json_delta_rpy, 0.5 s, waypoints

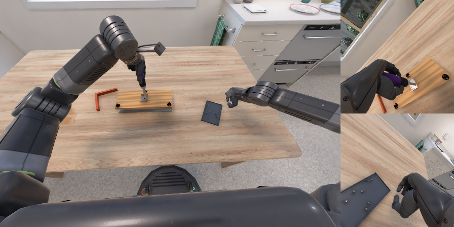R 469 -346 56, 0 1 -100, 99 -11 0, 1, tips 18 35 107, 18 59 107, 6 43 74, -10 40 66, -22 39 59. L 520 99 208, -7 8 -99, -100 4 7, 23, tips 15 -27 124, 24 -65 125, 6 -65 124, -10 -43 56, -22 -41 51. Base. Head -3 53. Camera 108 -6 557, 53 -3 -85, -6 -100 0

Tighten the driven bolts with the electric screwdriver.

{"right": {"position": {"x": 0.0, "y": 0.0, "z": 0.1}, "rotation": {"roll": 0.1, "pitch": 0.0, "yaw": 0.1}, "thumb": {"thumb_x": 0.0, "thumb_y": 0.1, "thumb_z": 0.0}, "index": {"index_x": 0.0, "index_y": -0.5, "index_z": 0.6}, "middle": {"middle_x": -0.1, "middle_y": 0.0, "middle_z": 0.1}, "ring": {"ring_x": 0.0, "ring_y": 0.2, "ring_z": -0.3}, "little": {"little_x": 0.1, "little_y": -0.1, "little_z": -0.1}}, "left": {"position": {"x": -0.8, "y": 0.8, "z": -15.6}, "rotation": {"roll": -0.1, "pitch": 0.0, "yaw": 0.0}, "grip": 0.00, "thumb": {"thumb_x": 3.0, "thumb_y": -29.0, "thumb_z": -11.0}, "index": {"index_x": -2.9, "index_y": 14.5, "index_z": -5.0}, "middle": {"middle_x": 0.0, "middle_y": 13.0, "middle_z": -6.0}, "ring": {"ring_x": -0.1, "ring_y": 0.5, "ring_z": -0.1}, "little": {"little_x": 0.7, "little_y": 1.0, "little_z": 0.8}}, "base": {"forward": 0.0, "left": 0.3, "turn_left": 0.0}}
